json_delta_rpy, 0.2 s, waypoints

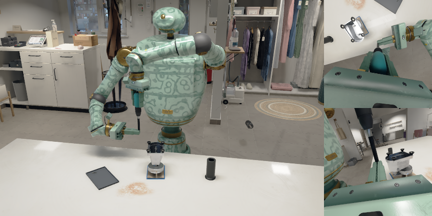R 361 -112 149, 0 100 0, 100 0 0, 2. L 361 -104 296, 0 0 -100, -50 -87 -1, 34. Base. Camera 1554 244 735, -92 -18 -35, -19 98 0

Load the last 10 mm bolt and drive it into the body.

{"right": {"position": {"x": 0.4, "y": 0.2, "z": 1.4}, "rotation": {"roll": -0.2, "pitch": 0.2, "yaw": 0.0}, "grip": 0.14}, "left": {"position": {"x": -0.4, "y": 0.5, "z": -0.3}, "rotation": {"roll": -0.4, "pitch": 0.5, "yaw": 0.4}, "grip": 0.22}, "base": {"forward": 0.0, "left": -0.5, "turn_left": 0.0}}
